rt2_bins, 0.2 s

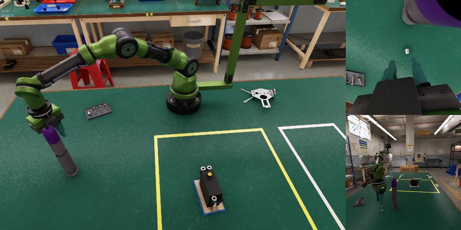R 250 -500 89, -1 1 -100, 76 -64 -1, 36. Camera 801 -128 683, -73 7 -68, 9 100 0

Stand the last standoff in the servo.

0 129 126 111 128 128 128 156
